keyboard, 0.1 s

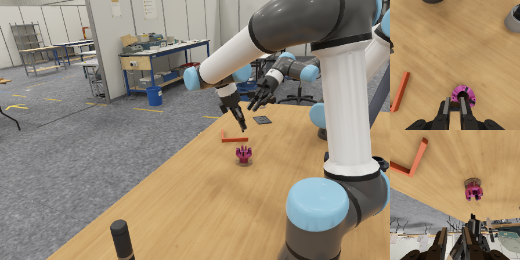R 232 381 1146, -64 61 -46, 58 -1 -82, 25. L 161 413 1025, 37 93 7, 12 3 -99, 14. Camera 586, -3 38 92, 100 8 0

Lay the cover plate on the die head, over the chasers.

R> d7 f3 w22 i1 l2 L> d3 f9 w4 k2 e6 j3 x6
